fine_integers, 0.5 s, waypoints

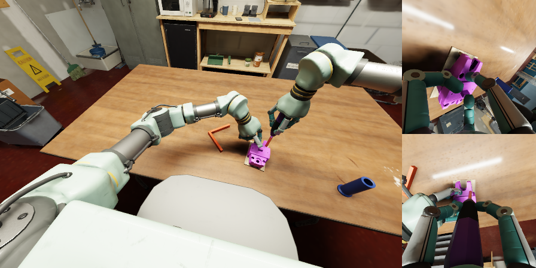R 505 -199 169, 1 2 -100, -70 -72 -2, 25, tips 0 -21 146, 18 11 146, -17 10 146. L 511 -162 59, 0 -61 -79, 76 -52 40, 9, tips 0 0 147, 17 -9 108, -16 -9 108. Base. Camera 100 16 559, 61 14 -78, 22 -98 0
50470,-19935,16855,-28936,11758,-64,2490,0,-2065,14639,1761,1075,14600,-1716,1040,14601,51110,-16250,5856,22916,10540,-3583,919,0,-12,14659,1668,-942,10839,-1604,-924,10847,0,0,0

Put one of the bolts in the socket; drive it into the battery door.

50610,-19947,18026,-28926,11750,-65,991,0,-1448,14382,1042,611,14263,-1003,578,14264,51038,-16250,5329,22969,10596,-3612,1026,0,-164,14664,1666,-970,10809,-1614,-931,10840,0,-9,0
